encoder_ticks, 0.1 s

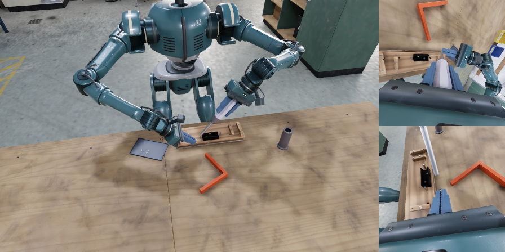R joints 73 38 -93 91 -64 43 -56, 479 -25 76, 0 74 -68, 100 0 0, 2. L joints 75 45 -66 99 -76 75 51, 480 95 217, 1 -60 -80, 0 -80 60, 29. Torso joints 348. Base. Camera 1138 -128 819, -70 10 -70, 16 99 -2
2882,2482,989,3082,1315,2533,1407,2,2905,2555,1292,3172,1183,2898,2628,29,348,0,0,2048

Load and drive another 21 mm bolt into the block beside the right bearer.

2883,2482,989,3083,1315,2533,1407,0,2903,2555,1291,3175,1181,2895,2630,0,348,0,0,2048
